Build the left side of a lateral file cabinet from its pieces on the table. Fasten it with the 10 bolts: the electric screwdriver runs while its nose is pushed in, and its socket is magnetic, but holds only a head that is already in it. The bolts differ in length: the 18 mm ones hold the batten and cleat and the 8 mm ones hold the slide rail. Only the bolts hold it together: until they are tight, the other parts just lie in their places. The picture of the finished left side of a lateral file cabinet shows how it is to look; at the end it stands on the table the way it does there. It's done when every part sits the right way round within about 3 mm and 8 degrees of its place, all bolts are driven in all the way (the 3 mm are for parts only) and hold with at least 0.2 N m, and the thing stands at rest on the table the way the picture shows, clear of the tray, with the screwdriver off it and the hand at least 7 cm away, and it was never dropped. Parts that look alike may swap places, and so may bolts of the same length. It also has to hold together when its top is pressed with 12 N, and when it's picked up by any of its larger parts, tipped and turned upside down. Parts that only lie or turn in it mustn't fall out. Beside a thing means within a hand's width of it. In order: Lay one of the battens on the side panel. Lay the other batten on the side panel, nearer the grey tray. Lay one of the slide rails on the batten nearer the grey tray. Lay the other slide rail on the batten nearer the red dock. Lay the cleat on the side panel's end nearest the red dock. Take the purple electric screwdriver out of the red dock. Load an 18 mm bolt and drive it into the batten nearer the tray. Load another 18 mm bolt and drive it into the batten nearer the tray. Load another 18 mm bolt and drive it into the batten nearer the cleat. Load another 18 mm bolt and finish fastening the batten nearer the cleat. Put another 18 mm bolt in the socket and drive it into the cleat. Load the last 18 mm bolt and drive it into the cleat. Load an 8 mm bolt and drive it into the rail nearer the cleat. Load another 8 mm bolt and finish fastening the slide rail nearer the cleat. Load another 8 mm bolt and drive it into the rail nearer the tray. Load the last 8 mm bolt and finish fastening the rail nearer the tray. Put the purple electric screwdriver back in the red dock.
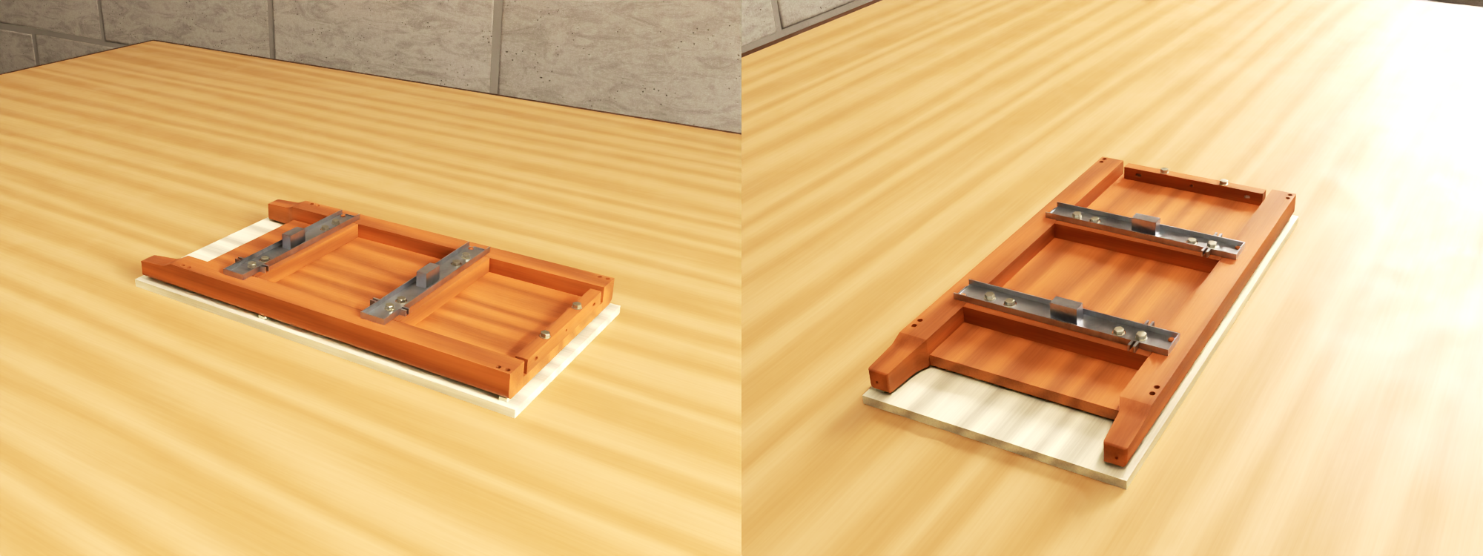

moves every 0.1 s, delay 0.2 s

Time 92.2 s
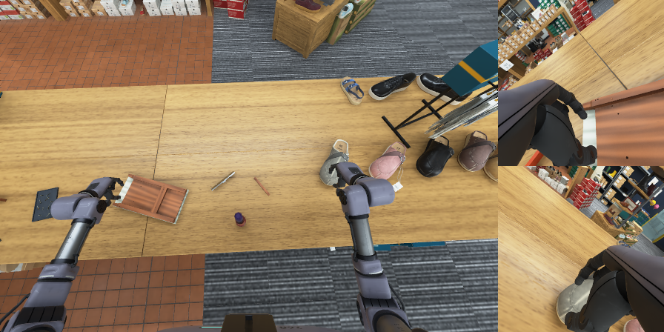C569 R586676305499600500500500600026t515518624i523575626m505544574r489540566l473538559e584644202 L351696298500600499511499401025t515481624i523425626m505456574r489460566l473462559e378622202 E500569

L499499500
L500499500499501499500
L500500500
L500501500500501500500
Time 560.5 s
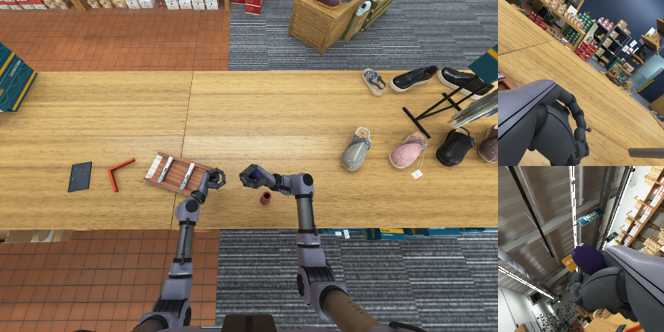C569 R491646290418481446460451578000t535564603i521539566m505538566r489534562l474531559e549652219 L476696313590529533538487408000t515460608i521449609m505457567r488459560l473461554e449653198 E500569

Ri500506493m501509491r500508491l499509488 L517501498
Ri500506493m501509491r500508491l499509487 L509501499
Ri500506493m501509491r500508491l499509487 L503501499
Ri500506493m501509491r500508492l499509488
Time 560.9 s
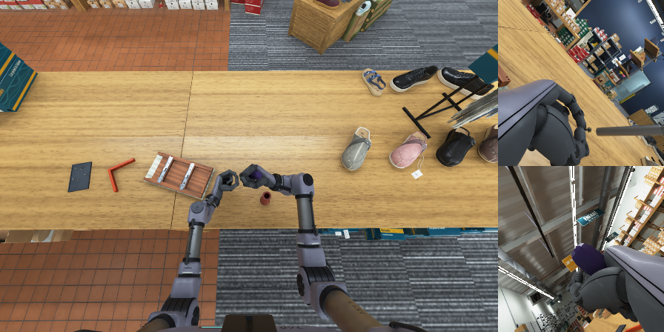C569 R491646290418481446460451578000t535564603i521539566m505538566r489534562l474531559e549652219 L489695312593513535537487408000t515460608i521449609m505457567r488459560l473461554e454653198 E500569

Ri500506493m501509492r500508492l499509488
Ri500506493m501509492r500508492l499509488
Ri500506493m501509492r500508491l499509488
Ri500506493m501509491r500508491l499509488
Ri500506493m501509491r500508491l499509488
Ri500506493m501509491r500508492l499509488
Ri500506493m501509491r500508492l499509488
Ri500506493m501509491r500508492l499509488
Ri500506493m501509491r500508492l499509488
Ri500506493m501509491r500508491l499509488
Ri500506493m501509492r500508491l499509488
Ri500506493m501509492r500508491l499509488
Ri500506493m501509492r500508492l499509488
Ri500506493m501509491r500508492l499509488
Ri500506493m501509491r500508492l499509488 B500504499
Ri500506493m501509491r500508491l499509488 B500511496
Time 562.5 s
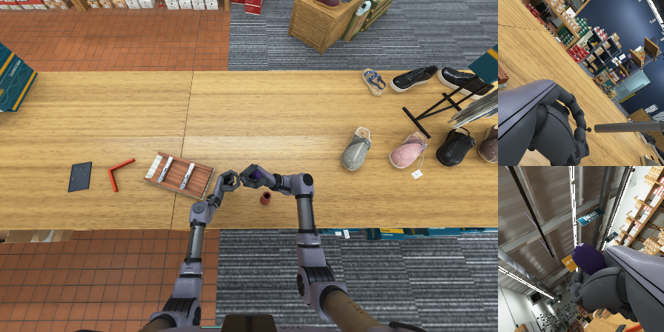C569 R491646290418481446460451578000t535564603i521539566m505538566r489534562l474531559e549652219 L490695312593513535536487408000t515460608i521449609m505457567r488459560l473461554e454653198 E500569

R498499500500500500500i500506493m501509491r500508491l499509488 Li500504497 B500520493
Ri500506493m501509491r500508491l499509488 B500530490
Ri500506493m501509491r500508492l499509488 B500539487
Ri500506493m501509492r500508492l499509488 B500546484
